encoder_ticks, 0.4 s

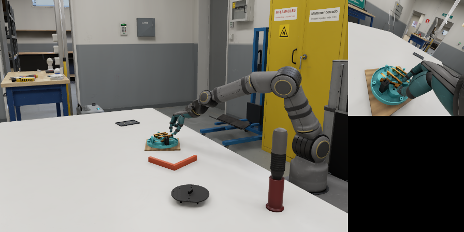R joints -2 22 -58 102 41 18 4, 434 -395 68, 40 -6 -91, 22 -96 16, 7, tips 13 26 104, 13 53 105, 5 37 62. Torso joints 310. Base. Camera 954 804 448, -39 -89 -23, -92 40 -1
2030,2299,1388,3204,2515,2256,2090,7,13,26,104,13,53,105,5,37,62,310,0,0,2048

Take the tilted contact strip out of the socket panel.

2042,2308,1407,3204,2529,2243,2083,7,13,25,104,13,53,105,5,36,63,310,0,0,2048
